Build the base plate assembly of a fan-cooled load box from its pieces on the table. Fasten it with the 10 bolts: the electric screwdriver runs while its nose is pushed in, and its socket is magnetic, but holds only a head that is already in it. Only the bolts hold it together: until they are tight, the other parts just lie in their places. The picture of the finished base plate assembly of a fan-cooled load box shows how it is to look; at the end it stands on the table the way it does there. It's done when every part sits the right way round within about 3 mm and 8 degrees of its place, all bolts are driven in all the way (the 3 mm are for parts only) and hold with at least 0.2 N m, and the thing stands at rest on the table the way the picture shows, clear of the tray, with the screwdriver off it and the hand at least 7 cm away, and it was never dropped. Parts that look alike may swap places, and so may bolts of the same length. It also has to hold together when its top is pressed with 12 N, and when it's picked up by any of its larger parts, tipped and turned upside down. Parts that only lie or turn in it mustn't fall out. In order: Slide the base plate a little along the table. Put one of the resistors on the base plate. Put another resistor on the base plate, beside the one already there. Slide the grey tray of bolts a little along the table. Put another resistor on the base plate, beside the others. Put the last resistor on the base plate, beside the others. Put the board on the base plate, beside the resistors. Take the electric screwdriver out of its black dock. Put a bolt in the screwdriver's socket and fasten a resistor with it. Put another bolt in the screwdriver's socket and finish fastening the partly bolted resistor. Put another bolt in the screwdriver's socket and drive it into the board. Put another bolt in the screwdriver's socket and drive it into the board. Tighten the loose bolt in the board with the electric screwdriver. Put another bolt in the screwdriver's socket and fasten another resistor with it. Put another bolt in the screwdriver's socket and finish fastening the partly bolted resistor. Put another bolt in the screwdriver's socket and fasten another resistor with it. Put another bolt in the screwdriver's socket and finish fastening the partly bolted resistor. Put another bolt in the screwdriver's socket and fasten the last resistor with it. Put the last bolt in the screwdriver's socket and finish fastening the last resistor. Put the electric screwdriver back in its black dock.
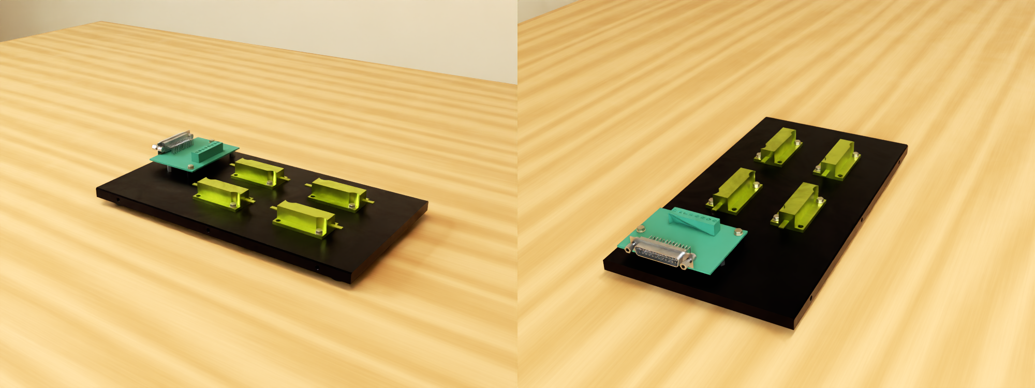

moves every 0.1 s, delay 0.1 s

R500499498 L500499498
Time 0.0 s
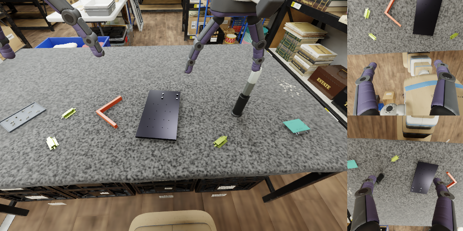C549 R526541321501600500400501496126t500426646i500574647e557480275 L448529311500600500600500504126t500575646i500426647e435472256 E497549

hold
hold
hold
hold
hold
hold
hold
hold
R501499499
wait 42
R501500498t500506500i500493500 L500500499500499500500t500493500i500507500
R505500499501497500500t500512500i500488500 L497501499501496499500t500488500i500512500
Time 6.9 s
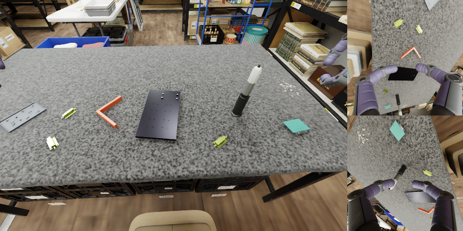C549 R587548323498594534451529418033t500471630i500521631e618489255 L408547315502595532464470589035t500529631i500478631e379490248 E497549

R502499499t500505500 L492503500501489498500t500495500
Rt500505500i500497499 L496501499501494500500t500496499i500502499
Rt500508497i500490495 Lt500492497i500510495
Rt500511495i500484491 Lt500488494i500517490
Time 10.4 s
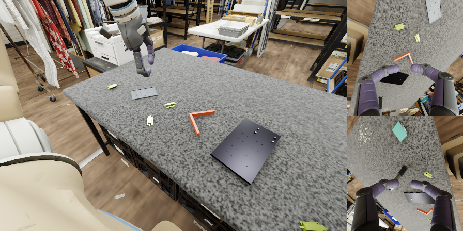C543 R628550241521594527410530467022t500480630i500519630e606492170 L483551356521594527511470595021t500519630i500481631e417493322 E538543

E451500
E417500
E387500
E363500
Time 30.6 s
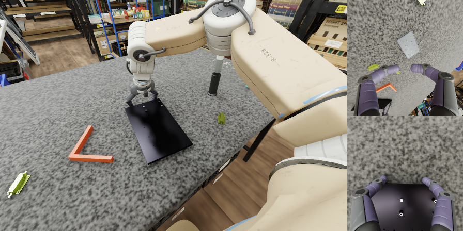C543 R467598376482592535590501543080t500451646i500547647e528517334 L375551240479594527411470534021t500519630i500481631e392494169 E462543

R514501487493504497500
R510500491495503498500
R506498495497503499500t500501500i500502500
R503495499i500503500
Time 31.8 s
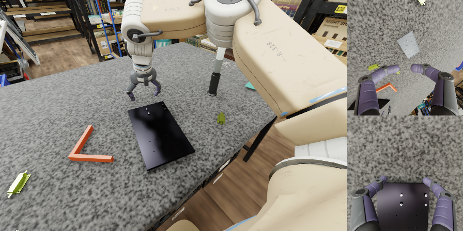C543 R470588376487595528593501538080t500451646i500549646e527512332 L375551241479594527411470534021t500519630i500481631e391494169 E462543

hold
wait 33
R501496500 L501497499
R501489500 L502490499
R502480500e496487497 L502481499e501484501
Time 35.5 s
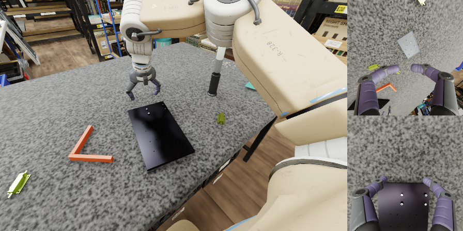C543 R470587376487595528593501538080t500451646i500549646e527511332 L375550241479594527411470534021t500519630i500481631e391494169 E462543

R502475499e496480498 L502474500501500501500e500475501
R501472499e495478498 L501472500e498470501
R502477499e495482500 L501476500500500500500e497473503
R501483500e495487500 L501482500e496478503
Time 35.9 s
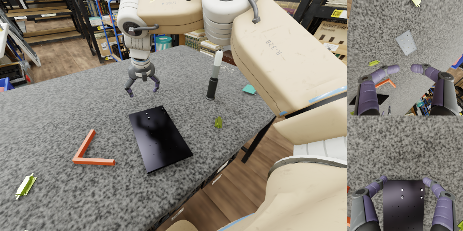C543 R469584377487595528593502538080t500451646i500549646e526511331 L374548242478594528411469533021t500519630i500481631e392494170 E462543

R501490500 L501489500
hold
R502500499
L501498500500500500500
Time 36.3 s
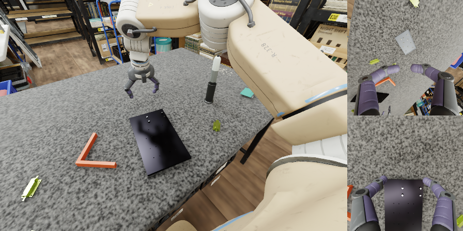C543 R468586378487595528593501538080t500451646i500549646e525512332 L374550243478594527411470534021t500519630i500481631e391493171 E462543

L502498500
hold
E501500
E513502
E538505
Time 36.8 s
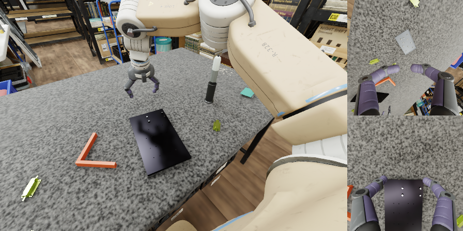C543 R469586378487595528593501538080t500451646i500549646e525512332 L374549243478594527411470534021t500519630i500481631e391493171 E462543

E571508
E604512
E630515
E647517
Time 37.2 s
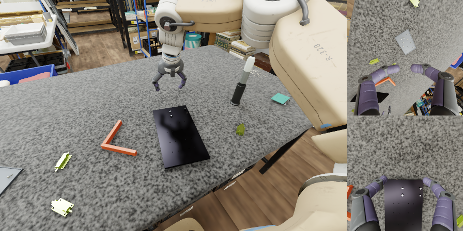C545 R505585381494595530599501515080t500451646i500549646e548512323 L381549273486594531421470554021t500519630i500481631e380493199 E476545

E652517
E646517
E627515
E599511
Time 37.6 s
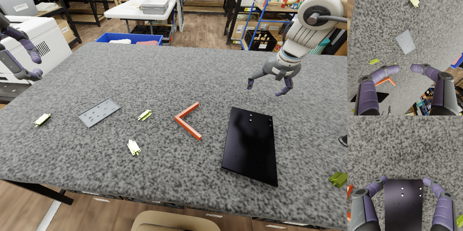C549 R593584350513595528589501454080t500451646i500549646e594510277 L428547335507594534468470590021t500519630i500481631e385491276 E512549

E564507
hold
hold
hold
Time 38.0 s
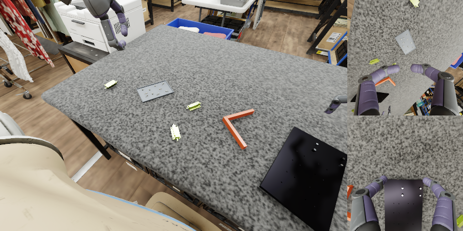C551 R627583311522595522568501426080t500451646i500549646e604509243 L468547354518594530501470595021t500519630i500481631e407490312 E532551

hold
hold
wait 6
R500496495500503501500 L502502496500503501500
R499493491501506502500 L504506493499506502500t500499500i500501500
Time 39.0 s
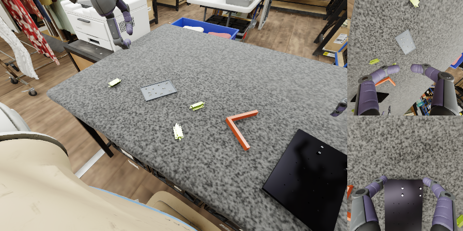C551 R629583310522595521566501425080t500451646i500549646e604509241 L470547354518594529502470595021t500519630i500481631e408490314 E533551

R499487485503512503500 L509513489499511503500
R499482478505518505500 L514521484499516504500
R498477470507524507500e512482472 L519528479498522506500t500498499i500503498
R499472464508530509500e511476465 L524534476497527507500t500496498i500506497
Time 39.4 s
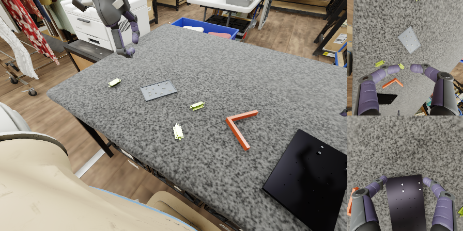C551 R628578304522595522553507415080t500451646i500548646e608507235 L474553350518595525518471594020t500518630i500482631e410491316 E533551

R499469460508534510500e509477463 L527537474497530507500t500500501i500500501
R499467459508536511500e506478461 L527538473497531507500
R498466458508537511500e502478459 L528540472497532508500t500502501
R497465459508536511500e499480459 L528538473497531508500i500499500
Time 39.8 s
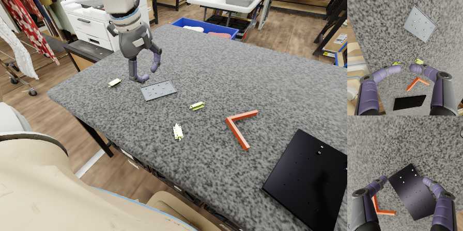C551 R628566288520595524506524403080t500451646i500548646e612496218 L484569339515598514559480578017t500517630i500484630e420493322 E533551

R497464459508537511500e497483460 L529539472497531507500
R498465460508536511500 L529539472497530507500
R498465460508536511500e494489463 L526538475497528507500
R497468462508534511500 L521535480497524505500
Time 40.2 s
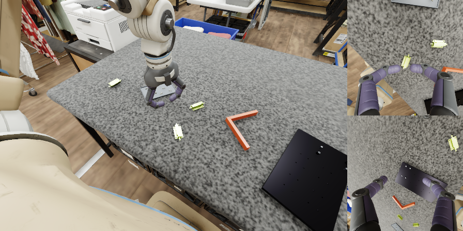C551 R627552271519594527452533419080t500451646i500548646e612490199 L496586328507600505589492545018t500518630i500483630e440495328 E533551

R496472468506529509500e492493474 L514530485498518503500
R496477475504523507500 L509524488499512502500
R496483482503516505500 L505517493500507501500e518507500
R497489488502510503500 L502510497500503500500
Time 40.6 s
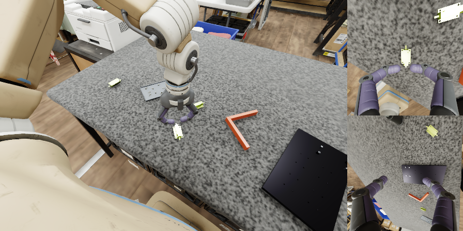C551 R625540258519594529419532450080t500451646i500548646e609487186 L502600321500600500598499519018t500518630i500483630e456501330 E533551

R498493494501506502500 L500504498
R498496498 L499501499
hold
L499499500500500500500
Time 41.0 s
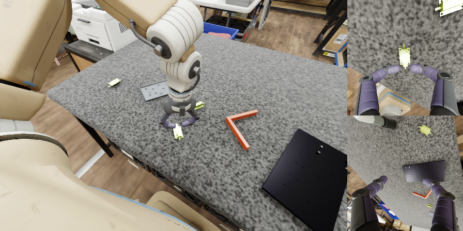C551 R625537255519594530414530460080t500451646i500548646e607486183 L503603320500600500599500516018t500518630i500483630e458502330 E533551

hold
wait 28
L498502501
L498505502
L498509502500499499500
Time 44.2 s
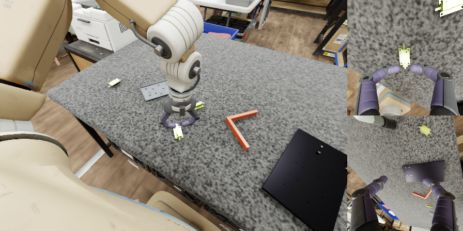C551 R625537255519594529414530459080t500451646i500548646e607485183 L503603320500600500599500516018t500518630i500483630e458502330 E533551

L498512502
L497513502
L498512501
L498508500
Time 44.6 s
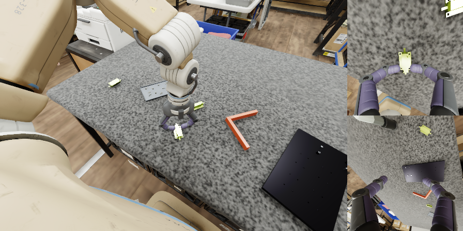C551 R625537255519594529414530459080t500451646i500548646e607485183 L503608321501600500599499517018t500518630i500483630e459506332 E533551

L499504500501499500500
L499501500
hold
hold
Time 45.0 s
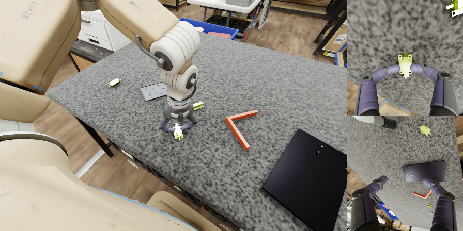C551 R625537255519594529414530459080t500451646i500548646e607485183 L503611321500600501598499518018t500518630i500483630e460508333 E533551

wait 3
L499500499
L499502499
L499503499
L499503500
L499503500
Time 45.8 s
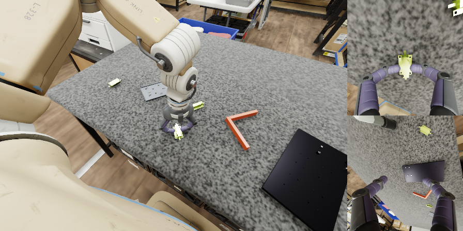C551 R625537255519594529414530459080t500451646i500548646e607485183 L503612321500600501598499518018t500518630i500483630e460509333 E533551

L499503499
hold
L499499500
hold
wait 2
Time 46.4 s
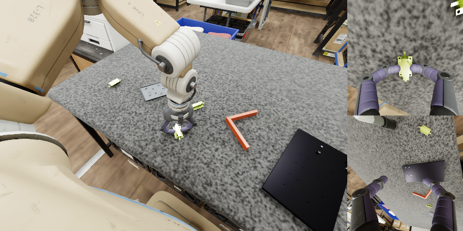C551 R625537255519594529414530459080t500451646i500548646e607485183 L503613321501600501598499518018t500518630i500483630e461510333 E533551

L499499499i500499501
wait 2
Lt500495501i500504501
Lt500495500
Lt500496500i500505500
Lt500502500i500505500
Lt500500499i500502499
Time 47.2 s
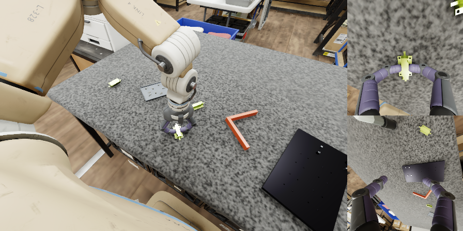C551 R625537255519594529414530459080t500451646i500548646e607485183 L503613321500600501598500518011t500515630i500487631e461510333 E533551

Lt500498498i500504497
Lt500496498i500505497
hold
Lt500496499
hold
Li500505498
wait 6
L499496500
L499493499
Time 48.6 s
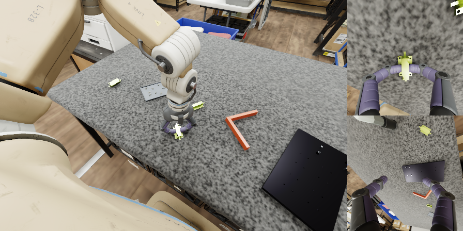C551 R625537255519594529414530459080t500451646i500548646e607485183 L503613321501600501598499518009t500514630i500488630e461510333 E533551

L499488499
L498484500
L500479499500502500500
L503474497499504500500
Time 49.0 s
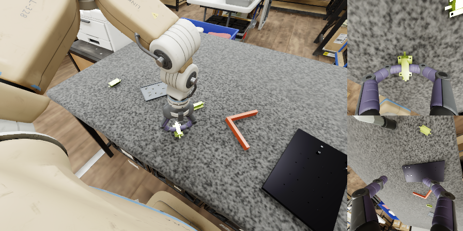C551 R625537255519594529414530459080t500451646i500548646e607485183 L502609321501600501598499518009t500514630i500487630e459507332 E533551

L509473495500508500500
L516475493500512500500
L523480489500518500500
L530483485500524500500
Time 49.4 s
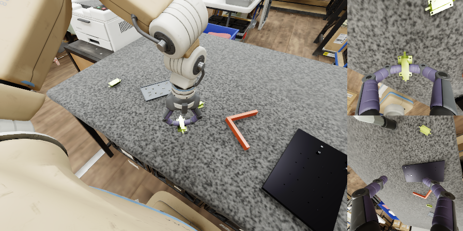C551 R625537255519594529414530459080t500451646i500548646e607485183 L507599320501600501600499507009t500514630i500487630e460501329 E533551

L534487483500529500500
L538488482500532500500t500497498e534493476
L537490482500531500500
L536490481500530499500
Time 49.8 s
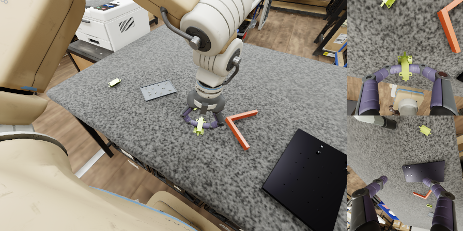C551 R625537255519594529414530459080t500451646i500548646e607485183 L521593313500600501594500466009t500514630i500487630e472497320 E533551

L532491483500526499500
L525493487500521499500
L517496491500514499500
L510497494500509499500
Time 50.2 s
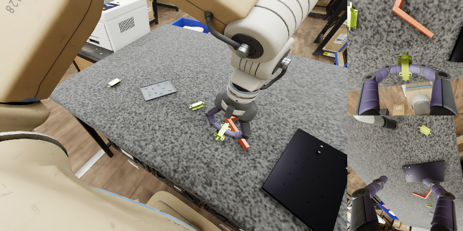C551 R625537255519594529414530459080t500451646i500548646e607485184 L535590306501600500574500433009t500514629i500487630e483496310 E533551

L504498496500505499500
hold
hold
L499498500
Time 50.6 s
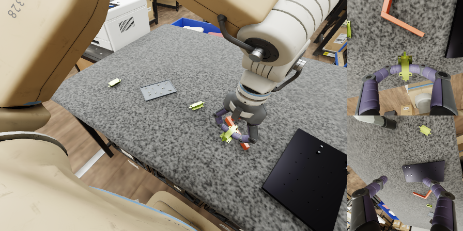C551 R625537255519594529414530459080t500451646i500548646e607485184 L538589305501600500568499427009t500514629i500487630e485496308 E533551

hold
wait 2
R498494499 L498496500e503503504
R498491499 L499492500e503504508
R498492500 L498493500e503507509
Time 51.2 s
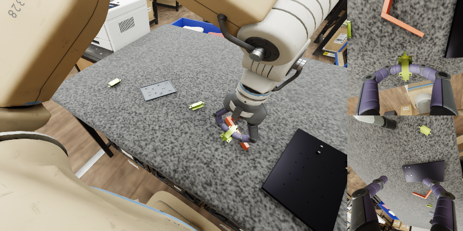C551 R625537255518594529414530459080t500451646i500548646e607485184 L538589305502600500568499427009t500514629i500487630e485496309 E533551

hold
hold
hold
hold
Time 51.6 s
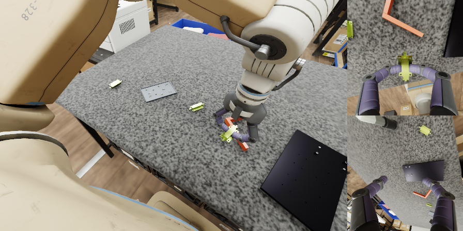C551 R625537255519594529414530459080t500451646i500548646e607485184 L538589305502600500568499427009t500514629i500487630e485500312 E533551

hold
hold
B500494500
B499482500
B499469499
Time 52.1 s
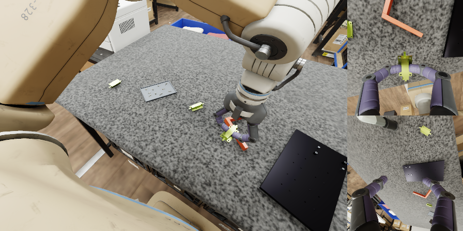C551 R625537255519594529414530459080t500451646i500548646e607485184 L539589305502600500568499427009t500514629i500487630e485499311 E533551

B498457499
B498448499
B498442499
R500499499 B498442499
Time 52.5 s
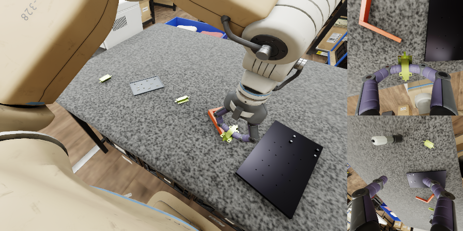C551 R625537255519594529414530459080t500451646i500548646e605485185 L539589305502600500568499427009t500514629i500487630e483500313 E533551

B497443499
L497499500500500500500 B497448499
L498498499 B498458499
B499469499
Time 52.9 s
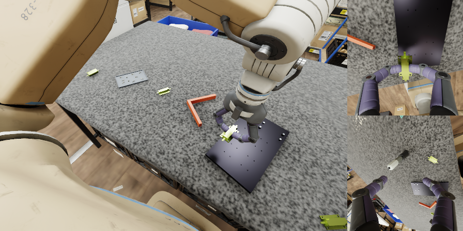C551 R625538255518594529414530459080t500451646i500548646e604485186 L538589305501600501568500427009t500514629i500487630e483500313 E533551

L497499502 B500482499
hold
hold
hold
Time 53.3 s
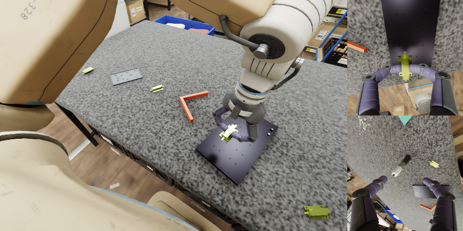C551 R624537256519594529414530459080t500451646i500548646e606485185 L538589306501600500568499427009t500514629i500487630e484499312 E533551

hold
hold
hold
hold
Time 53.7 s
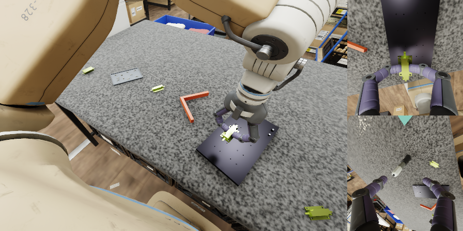C551 R625537255519594529414530459080t500451646i500548646e607485184 L538589305501600501568500427009t500514629i500487630e485500311 E533551

hold
hold
hold
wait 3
L498502501
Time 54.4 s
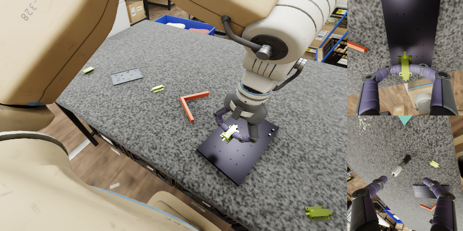C551 R625537255519594529414530459080t500451646i500548646e607485184 L538589305501600500568499427009t500514629i500487630e485500311 E533551

L498507502
L499513503
L499518503500499499500
L498523504
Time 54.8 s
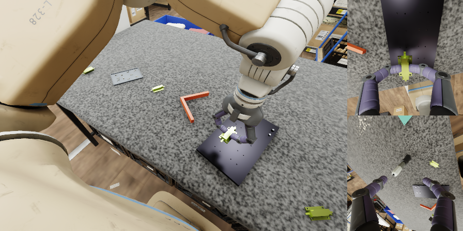C551 R625537255519594529414530459080t500451646i500548646e607485184 L539594306501600500568499427009t500514629i500487630e486502312 E533551

L497525504
L498522503
L498518502
L498512500
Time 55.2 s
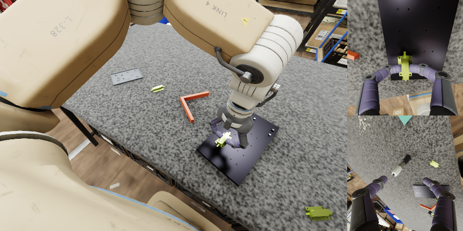C551 R625537255519594529414530459080t500451646i500548646e607485184 L538604308502600500569499428009t500514629i500487630e488508315 E533551

L499507500
L499503500
Lt500497499
hold
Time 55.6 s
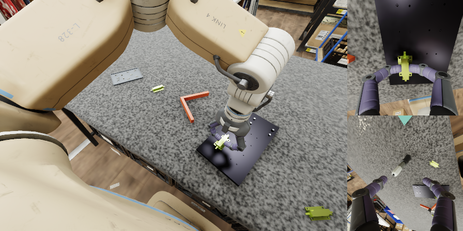C551 R625537255519594529414530459080t500451646i500548646e607485184 L538607308502600500569499428009t500514629i500487630e489511316 E533551

Li500506497
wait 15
Lt500496498
hold
hold
hold
hold
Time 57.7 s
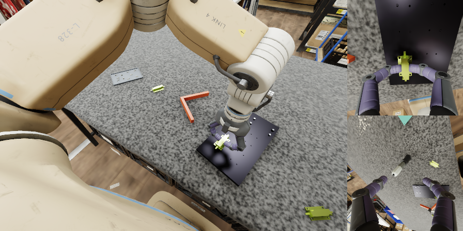C551 R625537255519594529414530459080t500451646i500548646e607485184 L538607308502600500569499428009t500514630i500488630e489511316 E533551

hold
hold
hold
Li500506498
hold
hold
Li500506497
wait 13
L499500499
L500502499500499501500
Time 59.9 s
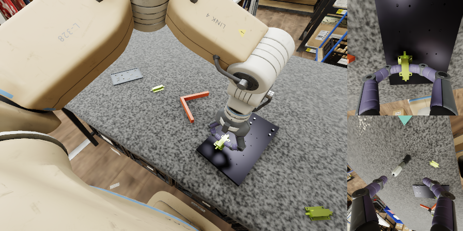C551 R625537255519594529414530459080t500451646i500548646e607485184 L538607308502600500569499428009t500514630i500488631e489511316 E533551

L500503499
L500503500499500501500
L499503500
hold
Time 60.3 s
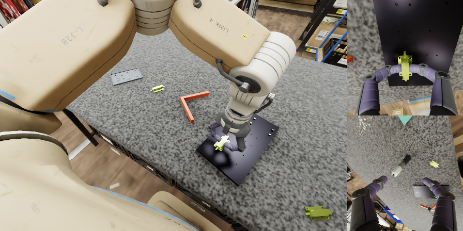C551 R625537255519594529414530459080t500451646i500548646e607485184 L539609308500600500570500428009t500514630i500488631e490512315 E533551

L499500499
hold
hold
hold
hold
hold
hold
hold
hold
Lt500497498
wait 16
L498499500500499501500
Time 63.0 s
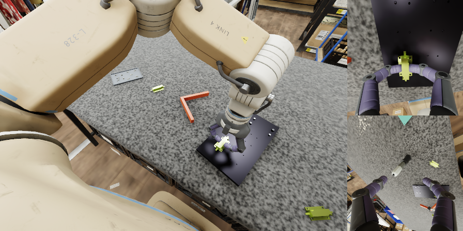C551 R625537255519594529414530459080t500451646i500548646e607485184 L539610308500600499569499428009t500514630i500488631e490513315 E533551

hold
L498500500500500501500
hold
L498500500
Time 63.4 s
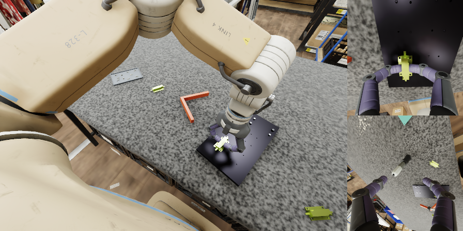C551 R625537255519594529414530459080t500451646i500548646e607485184 L538610308499600499570500428009t500514630i500488630e491513315 E533551

L499501500
L499502500
L499502499
L498502500t500497499i500506497
